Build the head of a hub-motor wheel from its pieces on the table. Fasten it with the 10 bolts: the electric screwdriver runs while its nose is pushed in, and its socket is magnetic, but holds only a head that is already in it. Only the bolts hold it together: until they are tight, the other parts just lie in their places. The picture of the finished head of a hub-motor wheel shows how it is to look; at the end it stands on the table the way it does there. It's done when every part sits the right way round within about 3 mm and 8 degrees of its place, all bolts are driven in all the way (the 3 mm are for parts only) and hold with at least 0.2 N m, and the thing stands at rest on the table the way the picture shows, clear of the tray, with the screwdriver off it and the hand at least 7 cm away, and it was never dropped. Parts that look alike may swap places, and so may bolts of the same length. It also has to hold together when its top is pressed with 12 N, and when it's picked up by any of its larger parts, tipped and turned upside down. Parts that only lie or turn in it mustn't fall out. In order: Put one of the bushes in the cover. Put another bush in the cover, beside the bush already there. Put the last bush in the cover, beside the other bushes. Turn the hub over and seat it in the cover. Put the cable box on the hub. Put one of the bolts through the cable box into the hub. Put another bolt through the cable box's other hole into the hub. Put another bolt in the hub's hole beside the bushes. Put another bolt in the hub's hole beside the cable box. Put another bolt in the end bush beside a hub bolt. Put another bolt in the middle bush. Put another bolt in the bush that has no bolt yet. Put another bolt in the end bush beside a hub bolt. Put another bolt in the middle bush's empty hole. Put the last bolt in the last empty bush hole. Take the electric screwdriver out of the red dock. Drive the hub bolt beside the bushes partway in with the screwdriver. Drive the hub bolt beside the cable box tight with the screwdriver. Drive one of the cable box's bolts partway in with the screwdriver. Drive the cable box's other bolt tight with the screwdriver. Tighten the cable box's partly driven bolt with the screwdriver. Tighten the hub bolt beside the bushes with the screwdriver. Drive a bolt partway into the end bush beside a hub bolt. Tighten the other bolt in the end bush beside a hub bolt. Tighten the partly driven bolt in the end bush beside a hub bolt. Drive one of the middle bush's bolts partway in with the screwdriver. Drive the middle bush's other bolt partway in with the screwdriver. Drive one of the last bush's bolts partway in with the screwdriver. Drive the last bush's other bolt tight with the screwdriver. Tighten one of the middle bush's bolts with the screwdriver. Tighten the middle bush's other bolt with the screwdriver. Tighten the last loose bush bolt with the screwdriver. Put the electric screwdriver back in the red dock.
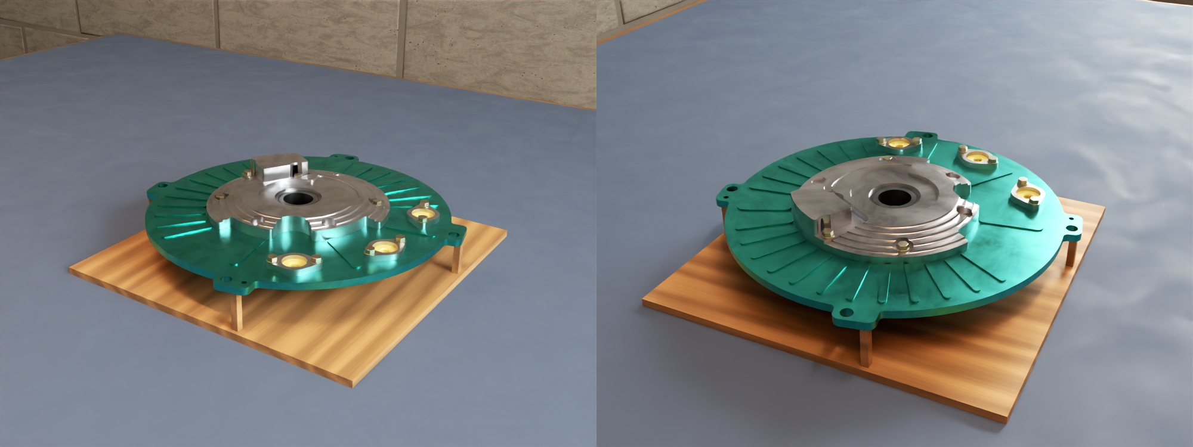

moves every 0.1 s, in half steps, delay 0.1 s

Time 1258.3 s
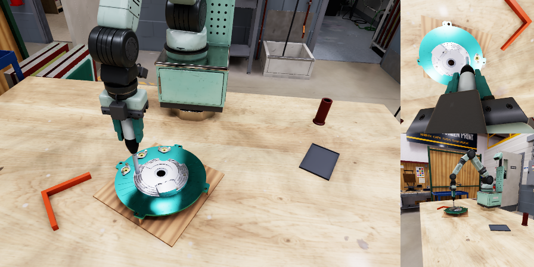C538 R459601374500600501401500513035e474480424

hold
hold
hold
hold
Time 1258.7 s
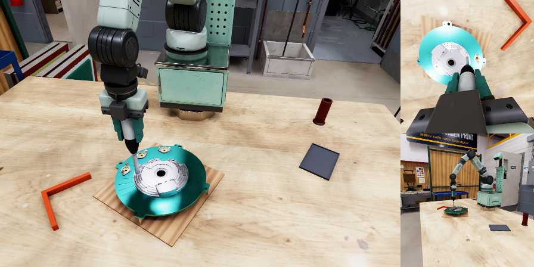C538 R459601374500600501401500513035e474480424

hold
hold
hold
hold
